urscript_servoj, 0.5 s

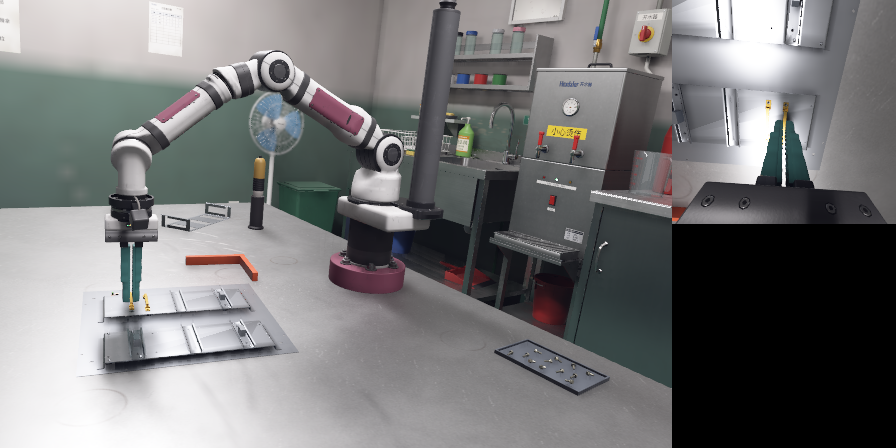R joints 1 57 72 -16 59 84, 506 -11 29, 0 0 -100, 98 -19 0, 3. Camera 711 862 376, -57 -79 -22, -82 56 10
servoj([0.0196, 1.0032, 1.2522, -0.2826, 1.0288, 1.4627])
rq_move(245)

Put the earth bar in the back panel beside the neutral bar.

servoj([0.0197, 1.0128, 1.2529, -0.2784, 1.0154, 1.4671])
rq_move(242)
